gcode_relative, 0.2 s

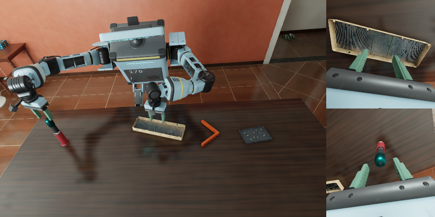R 572 -468 234, 1 1 -100, -27 -96 -1, 62. L 502 102 96, 0 0 -100, -30 -95 0, 62. Base. Camera 1236 200 887, -72 -6 -69, 0 100 -8

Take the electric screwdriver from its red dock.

T1 G91 G1 X-0.7 Y0.8 Z-21.1
